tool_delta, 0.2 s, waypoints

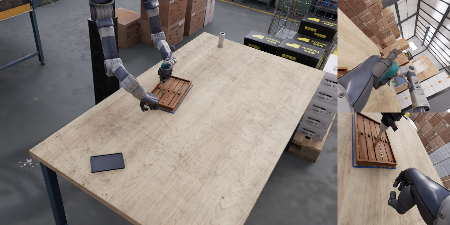R -29 1053 1329, 0 100 0, 88 0 47, 4, tips 18 33 106, 18 61 108, 6 44 75, -10 40 66, -21 39 60. L -4 904 1492, -75 -22 -62, -64 2 77, 0, tips 65 -97 78, 21 -42 86, 5 -34 77, -11 -31 69, -30 -51 77. Base. Camera 1115, 4 62 78, 100 -7 0

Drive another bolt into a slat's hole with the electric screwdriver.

R500500500500500500501t500500500i500499500m500500500r500500500l500500501 L498500499500501500500t500501502i500500494m500498495r500499498l500499500 B500500500
